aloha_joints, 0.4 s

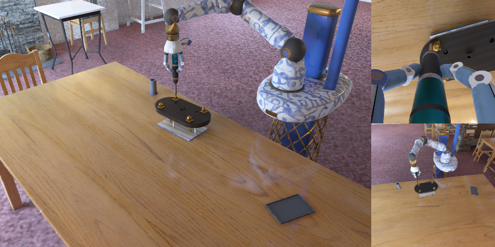R joints 93 62 75 80 -59 83 -68, 365 -440 264, -2 2 -100, 66 75 0, 21, tips 0 -25 145, 16 7 145, -11 5 146. Torso joints 596. Base. Camera 1393 694 933, -59 -60 -54, -72 70 0
[1.631, 1.090, 1.308, 1.389, -1.034, 1.452, -1.194, 0.15, 0.000, -0.025, 0.145, 0.016, 0.007, 0.145, -0.011, 0.005, 0.146, 0.596, 0.000, 0.000, 0.000]

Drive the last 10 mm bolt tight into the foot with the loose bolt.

[1.634, 1.084, 1.311, 1.392, -1.030, 1.454, -1.195, 0.12, -0.001, 0.008, 0.126, -0.016, -0.021, 0.113, 0.011, -0.010, 0.129, 0.596, 0.000, 0.000, 0.000]
